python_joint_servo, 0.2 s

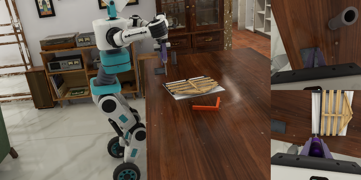R joints 106 54 -92 128 -76 92 82, 343 -197 198, 1 0 -100, -14 -99 -1, 35. L joints 91 41 -107 104 -93 74 -40, 444 181 40, 0 0 -100, 97 -24 0, 12. Torso joints 317. Base. Camera -128 -1794 663, 14 92 -37, 97 -20 -13
right.servo_j([1.858, 0.942, -1.609, 2.232, -1.320, 1.612, 1.440])
right.gripper.move(0.035)
left.servo_j([1.592, 0.715, -1.862, 1.814, -1.621, 1.295, -0.705])
left.gripper.move(0.012)
torso.move(0.317)
base.move(0.000, 0.000, 0.000)

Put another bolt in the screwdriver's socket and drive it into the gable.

right.servo_j([1.912, 1.012, -1.658, 2.275, -1.302, 1.610, 1.660])
right.gripper.move(0.000)
left.servo_j([1.633, 0.712, -1.904, 1.821, -1.598, 1.273, -0.701])
torso.move(0.306)
